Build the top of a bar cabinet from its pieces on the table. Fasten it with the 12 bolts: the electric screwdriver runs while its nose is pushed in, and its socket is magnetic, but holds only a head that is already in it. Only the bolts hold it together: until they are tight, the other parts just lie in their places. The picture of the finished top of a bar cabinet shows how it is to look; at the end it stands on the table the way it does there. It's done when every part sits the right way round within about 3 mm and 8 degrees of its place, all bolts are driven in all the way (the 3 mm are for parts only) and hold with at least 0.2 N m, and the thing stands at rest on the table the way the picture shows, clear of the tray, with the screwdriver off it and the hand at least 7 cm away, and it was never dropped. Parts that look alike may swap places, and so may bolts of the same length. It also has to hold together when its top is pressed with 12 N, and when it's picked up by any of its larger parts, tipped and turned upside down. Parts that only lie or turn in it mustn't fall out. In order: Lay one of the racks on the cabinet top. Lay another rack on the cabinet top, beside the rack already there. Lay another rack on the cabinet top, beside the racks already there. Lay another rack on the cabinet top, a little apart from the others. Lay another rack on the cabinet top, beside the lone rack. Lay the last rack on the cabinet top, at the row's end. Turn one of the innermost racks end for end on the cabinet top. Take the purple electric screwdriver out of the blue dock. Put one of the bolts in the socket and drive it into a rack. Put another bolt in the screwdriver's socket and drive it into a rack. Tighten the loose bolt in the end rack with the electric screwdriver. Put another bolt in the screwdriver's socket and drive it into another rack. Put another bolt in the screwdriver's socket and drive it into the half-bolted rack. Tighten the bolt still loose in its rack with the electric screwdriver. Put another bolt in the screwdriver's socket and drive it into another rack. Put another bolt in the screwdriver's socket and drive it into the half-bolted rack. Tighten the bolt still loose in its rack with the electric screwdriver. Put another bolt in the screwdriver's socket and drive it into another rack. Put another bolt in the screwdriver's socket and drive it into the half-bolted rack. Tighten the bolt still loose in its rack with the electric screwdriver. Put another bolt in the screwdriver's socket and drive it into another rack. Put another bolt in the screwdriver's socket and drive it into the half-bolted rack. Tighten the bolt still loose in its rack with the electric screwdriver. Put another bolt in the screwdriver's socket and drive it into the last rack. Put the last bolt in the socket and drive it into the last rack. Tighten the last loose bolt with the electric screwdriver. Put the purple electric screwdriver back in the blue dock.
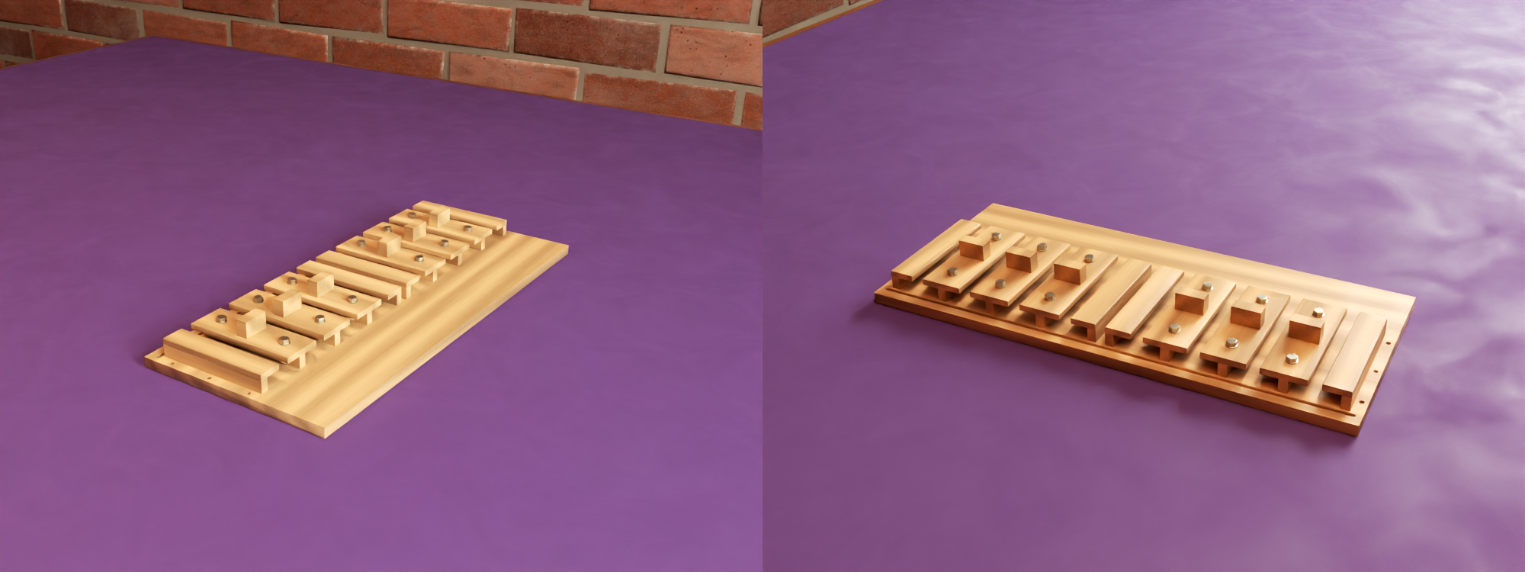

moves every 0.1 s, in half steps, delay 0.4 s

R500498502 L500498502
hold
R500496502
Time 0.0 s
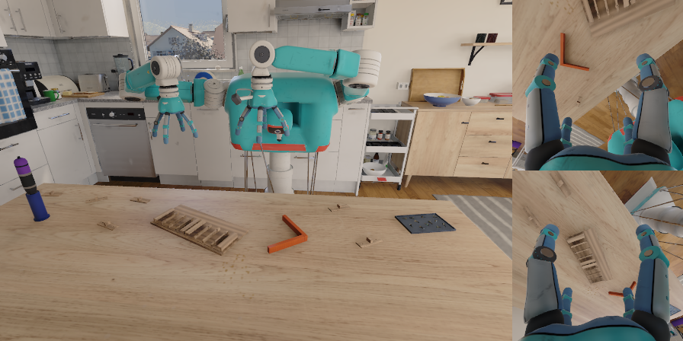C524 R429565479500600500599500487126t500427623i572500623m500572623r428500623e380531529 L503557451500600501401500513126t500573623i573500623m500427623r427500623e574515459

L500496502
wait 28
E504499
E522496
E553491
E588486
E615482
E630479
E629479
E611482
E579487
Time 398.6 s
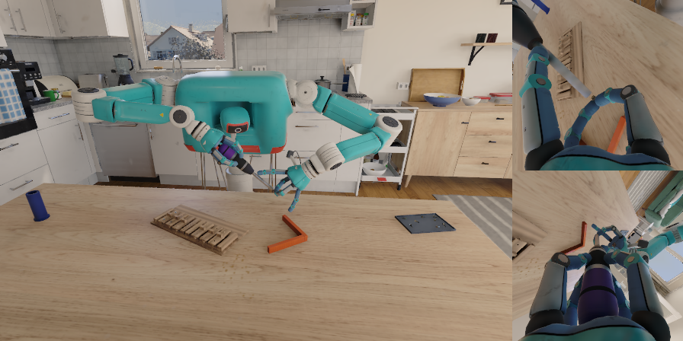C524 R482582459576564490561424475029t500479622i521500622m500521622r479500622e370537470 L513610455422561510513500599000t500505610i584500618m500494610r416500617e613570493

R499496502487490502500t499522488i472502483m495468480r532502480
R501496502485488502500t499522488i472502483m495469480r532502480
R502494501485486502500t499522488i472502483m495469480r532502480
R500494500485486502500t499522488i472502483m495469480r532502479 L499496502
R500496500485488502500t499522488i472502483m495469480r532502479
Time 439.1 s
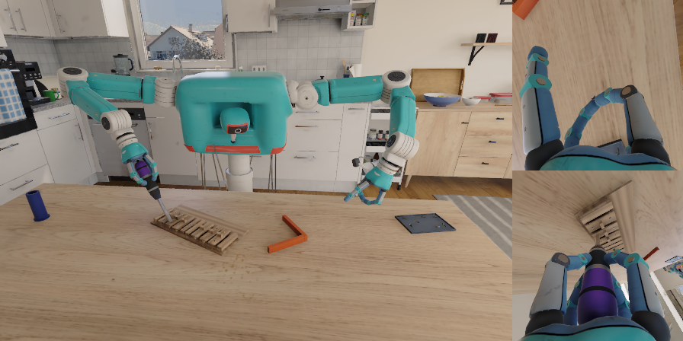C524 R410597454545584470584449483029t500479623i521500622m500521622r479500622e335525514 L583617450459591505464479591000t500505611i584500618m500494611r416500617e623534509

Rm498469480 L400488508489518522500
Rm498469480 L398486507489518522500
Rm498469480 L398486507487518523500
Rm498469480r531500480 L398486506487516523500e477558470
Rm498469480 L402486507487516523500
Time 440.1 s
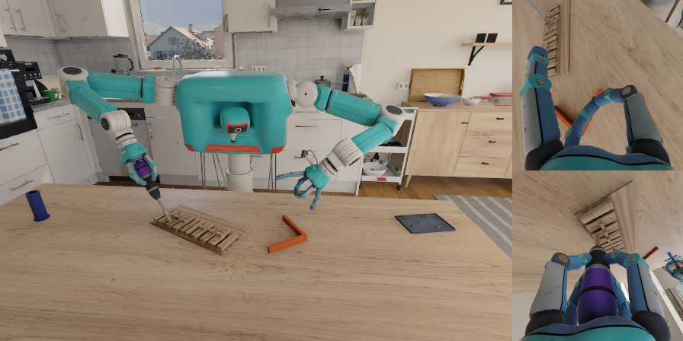C524 R410597454545584470584449483029t500479623i521500622m500521622r479500622e334525514 L527611454428569509505492600000t500505611i584500618m500494611r416500617e617563498

Rm498469480
Rm498469480
Rm498469480
Rm498469480
Rm498469480
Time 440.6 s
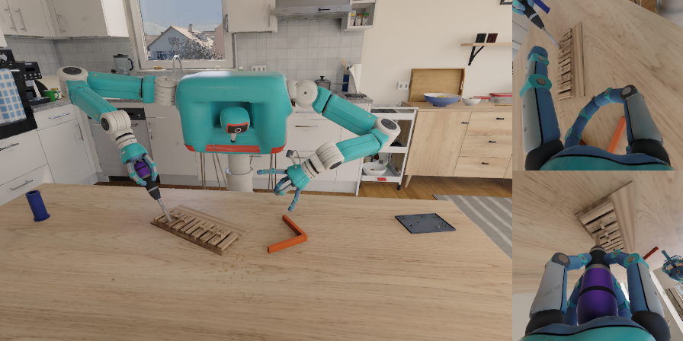C524 R410597454545584470584449483029t500479623i521500622m500521622r479500622e334525514 L513610455422562510513500599000t500505611i584500618m500495611r416500617e612572494

Rm498469480
Rm498469480
Rm498469480
Rm498469480
Rm498469480
Rm498469480
Rm498469480
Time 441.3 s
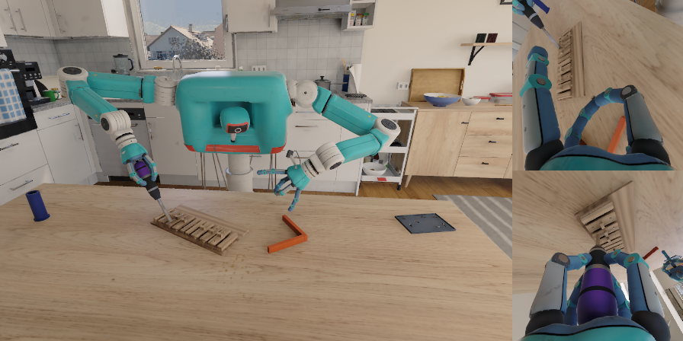C524 R410597454545584470584449483029t500479623i521500622m500521622r479500622e334525514 L513610455422562510513500599000t500505611i584500618m500495611r416500617e612572494

Rm498469480
R502496501m498469480
R499492502m498469480
R497486503m498469480
R492476506m498469480
R499468510501500498500m498469480
R514466510502500494500m498469480
R537470509503498490500m498469480
R560470509506498487500m498469480
R575470507507498483500m498469480e517498455
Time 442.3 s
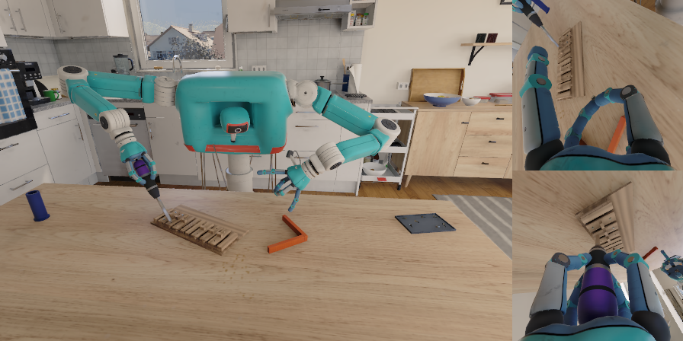C524 R409595455545584470584449483029t500479623i521500622m500521622r479500622e334524516 L513610455422562510513500599000t500505611i584500618m500495611r416500617e612572494

R581470507507498483500m498469480
R581472507507498483500m498469480
R581474507509498484500m498469480
R579474507509498484500m498469480
R579472507507496483500m498469480e533504445
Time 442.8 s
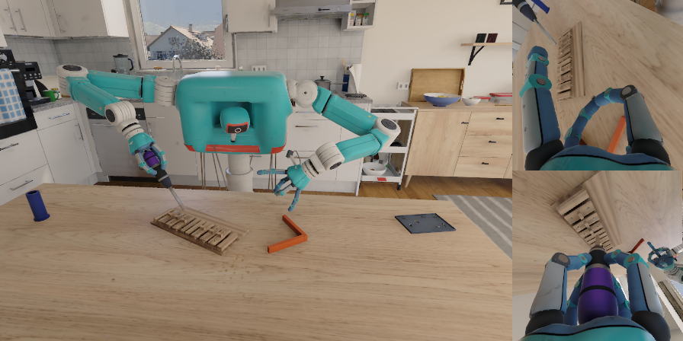C524 R420588457553581474579442482029t500479623i521500622m500521622r479500622e336522511 L513610455422562510513500599000t500505611i584500618m500495611r416500617e612572494

R581472507507496483500m498469480
R581474507507498483500m498469480
R581476507509498484500m498469480
R578478504508498486500m498469480e547508447
R574484503506498487500m498469480 Le504504495
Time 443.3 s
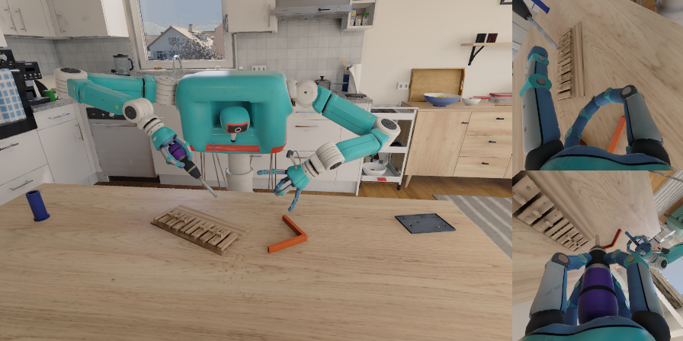C524 R443582459565573481570432479029t500479623i521500622m500521622r479500622e343524496 L513610455422562510513500599000t500505611i584500618m500495611r416500617e612572494

R566490501503498490500m498469480e548510456
R556498500m498469480 Le506508495
R551496496m498469480
R544508500502500501500m499469480e540514470
R537502496m499469480
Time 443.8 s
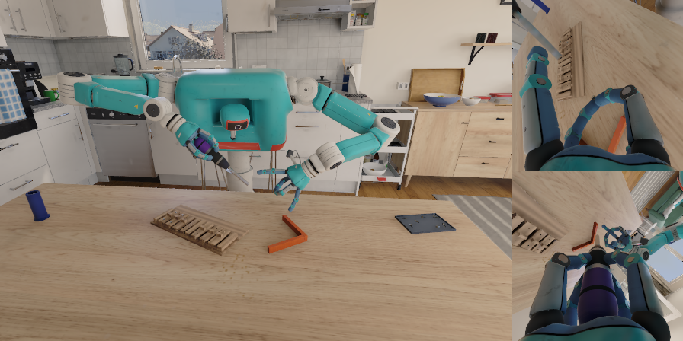C524 R464576460575565488561425475029t500479623i521500622m500521622r479500622e355527482 L513610455422562510513500599000t500505611i584500618m500495611r416500617e612571494

R525508499m499469480
R516504501m499469480
R508500500m499469480
R504498501m499469480
Rm499469480
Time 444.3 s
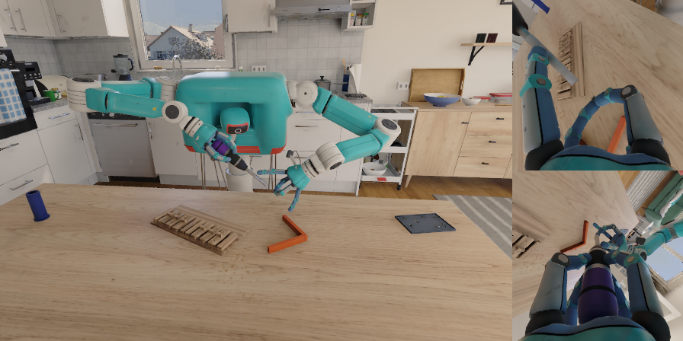C524 R478578459576564489560424475029t500479623i521500622m500521622r479500622e366531473 L513610455422562510513500599000t500505611i584500618m500495611r416500617e612572493

Rm499469480
Rm499469480
Rm499469480
Rm499469480
Rm499469480
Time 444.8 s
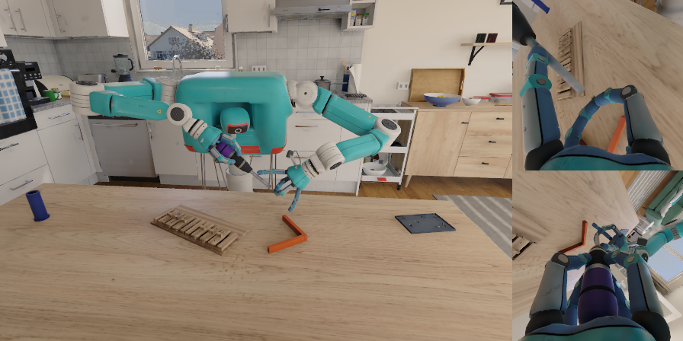C524 R480580459576564489560424474029t500479623i521500622m500521622r479500622e369532471 L513610455422562510513500599000t500505611i584500618m500495611r416500617e612572494

Rm499469480
Rm499469480
Rm499469480
Rm499469480
Rm499469480
Rm499469480
Rm499469480
Rm499469480
R501496502m499469480
R503498503m499469480
R505502504m499469480
R507504504m499469480
R508504507m499469480
R507502504m499469480 L499494502
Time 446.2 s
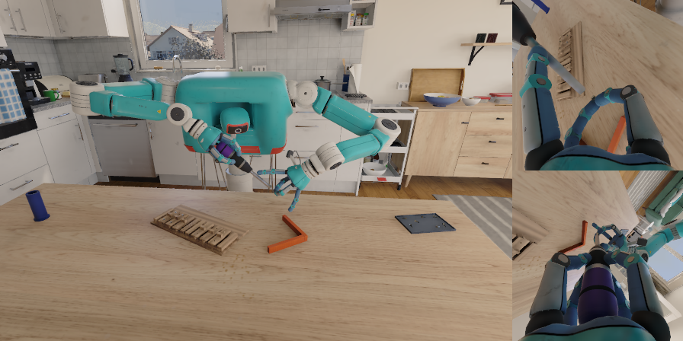C524 R480580459576564489560424475029t500479623i521500622m500521622r479500622e369532471 L513610455422562510513500599000t500505611i584500618m500495611r416500617e612572494

R505500504m499469480
R504498501m499469480
R501498502496496501500m499469480
R501498502489492501500m499469480
R501496502487490502500m499469480
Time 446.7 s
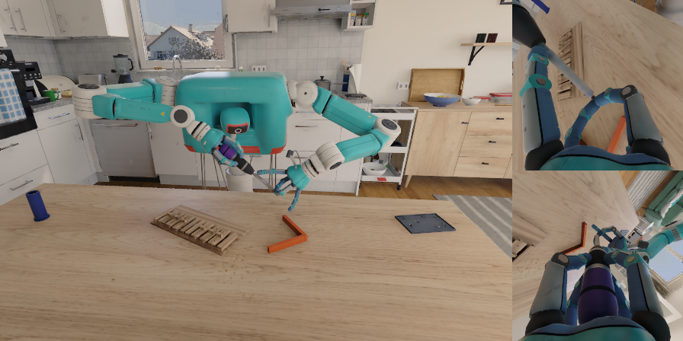C524 R482582459576564489560424475029t500479623i521500622m500521622r479500622e370535470 L513609455422562510513500599000t500505611i584500618m500495611r416500617e612572493

R503496503485488502500m499469480
R502496501485486502500m499469480
R500496500485486502500m499469480
R500496500485488502500m499469480
R500496500485488502500m499469480
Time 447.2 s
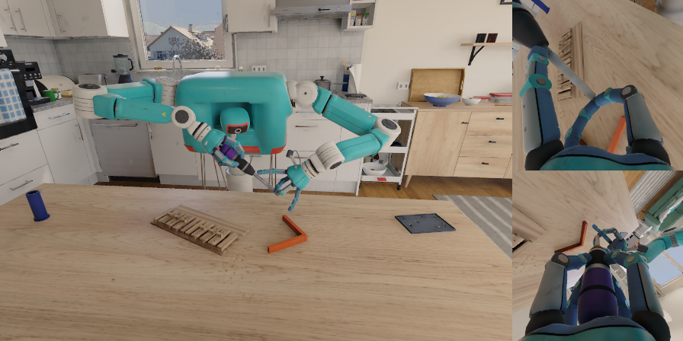C524 R483582460576564489562424484029t500479623i521500622m500521622r479500622e371534470 L513609455422562510513500599000t500505611i584500618m500494611r416500617e612572493

R499498502485488502500m499469480
R499498502485488502500m499469480
R499496504498500499500m499469480
R499496502518514497500m499469480
R499496502533526495500m499469480e500512500
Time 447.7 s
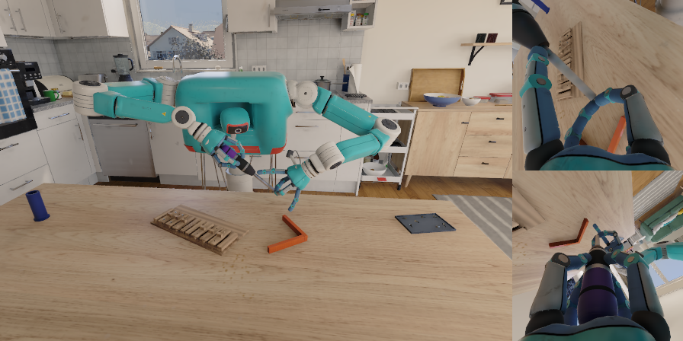C524 R483583459576564489565424502029t500479623i521500622m500521622r479500622e372532469 L513609455422562510513500599000t500505611i584500618m500494611r416500617e612572493

R502496501541534495500m499469480 Le500500500
R502494501545538495500m499469480 L502496501m500505496
R502492501546540493500m499469481
R501500502547540495500m499469480
R502494501543536494500m499469480
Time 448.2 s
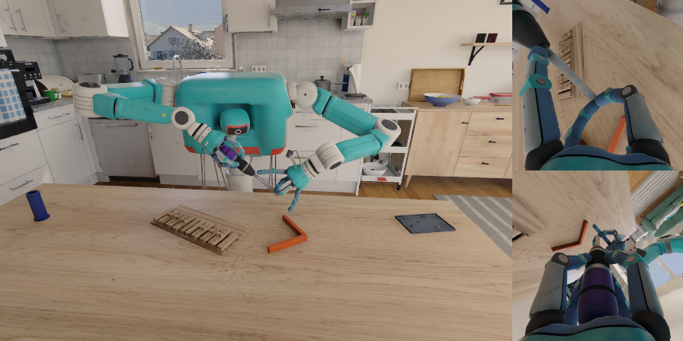C524 R483584459576564489563423487029t500479623i521500622m500521622r479500622e371533469 L513610455422562510513500599000t500505611i584500618m500494611r416500617e612573493

R502494501520516497500m499469480
R501494502487490502500m499469480
R504492501464470508500i471499483
R506492502455460510500i471499483 L499496502
R506494502453458509500i471499483
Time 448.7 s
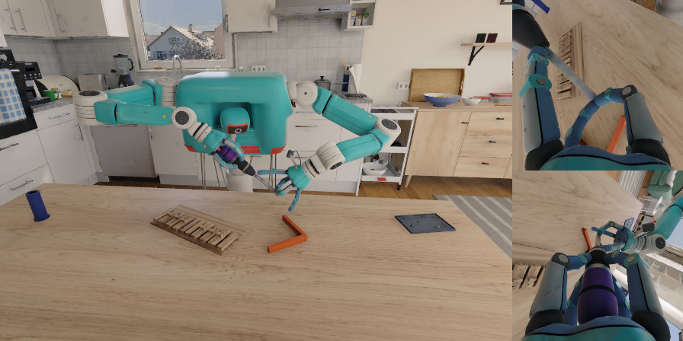C524 R483583459576565490546436438029t500479623i521500622m500521622r479500622e371540470 L513610455422562510513500599000t500505611i584500618m500494611r416500617e612572494

R503494503453458509500i471499483r531499480
R503494503453458509500i471499483r531499480
R503494503455460510500i471499483r531499480
R501492502473476507500m499469480 Lt500498499m500504497
R501492502498496501500m499469480 Lt500498499m500502499
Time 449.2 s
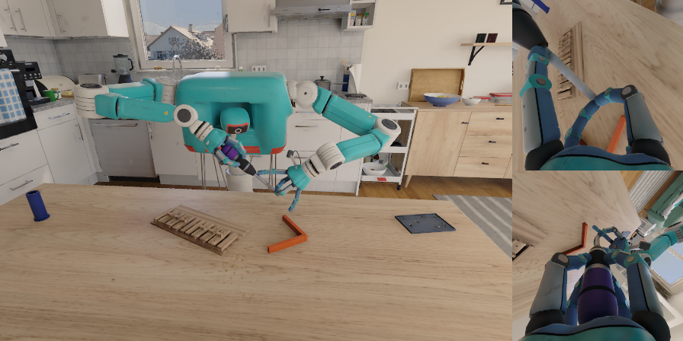C524 R484582459574566489564426480029t500479623i521500622m500521622r479500622e373534469 L513610455422562510513500599000t500505611i584500618m500494611r416500617e612572494

R499492502517516499500
R498492501526526495500i471499482r531499480
R493492502529528494500i471499482r531499480
R489492501528526491500i471499482r531499480e483512508
R485492502522520490500i471499482 Lm500503498
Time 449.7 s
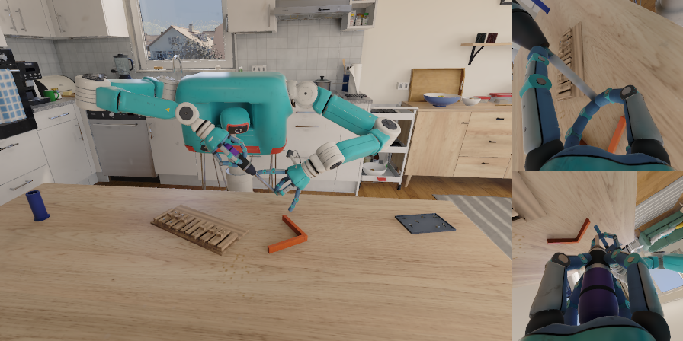C524 R484582459573568490569428509029t500479623i521500622m500521622r479500622e375528468 L513609455422562510513500599000t500505611i584500618m500496610r416500617e612572494

R480492503514514489500i471499482
R483490501i471499482
R488488497503502497500i471499482 L499498502
R497488497i471499482
Ri471499482
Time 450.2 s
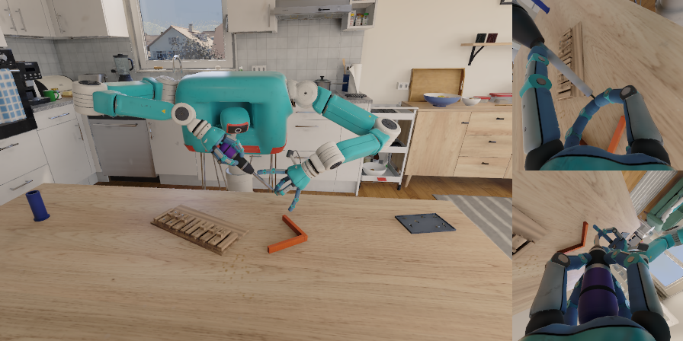C524 R482581459575566489562425477029t500479623i521500622m500521622r479500622e372532469 L513609455422562510513500599000t500504610i584500618m500496610r416500617e612572494

Ri471499482r531499480
Ri471499482
Ri471499482
Ri471499482r531499480
Ri471499482r531499480
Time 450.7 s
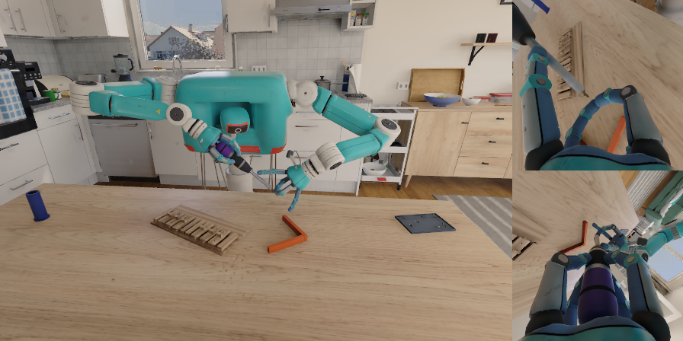C524 R480580459576564489560424474029t500479623i521500622m500521622r479500622e368532471 L513610455422562510513500599000t500504610i584500618m500496610r416500617e612572494

Ri471499482r531499480
Ri471499482r531499480
Ri471499482r531499480
Ri471499482r531499480
Ri471499482r531499480
Ri471499482r531499480
R493498504i471499482r531499480 L504492501t500500499i503500498m500500499r497500499
R482500505499500502500i471499482r531499480 L510488501t500505500i508500494m500495500r493500496
R466498501500500506500i471499482r531499480 L521482500502498501500t500508501i510500492m500492501r490500493
R454492493500500513500i471499482r531499480 L530476498504496499500t500508501i510500492m500492501
R444484484501500523500i471499482r531499480 L537480496514488496500
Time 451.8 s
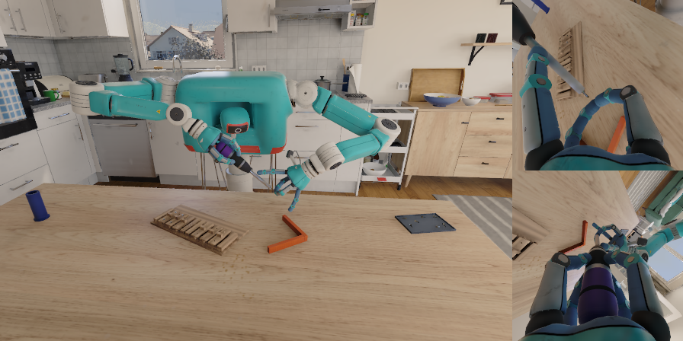C524 R480580459576564489560424474029t500479623i521500622m500521622r479500622e368532471 L513610455422562510513500599000t500504610i584500618m500496610r416500617e612572494

R438480478505500533500i471499482r531499480 L538488497526478491500m500497501r497500497
R440478472506500535500i471499482r531499480 L540496497535470487500r497500497
R441478472504500535500i471499482r531499480 L541498495542462485500r497500497
R441482472504500537500i471499482r531499480 L541502495546458484500r498500498
R444484471504500537500i471499482r531499480 L542504498546456484500
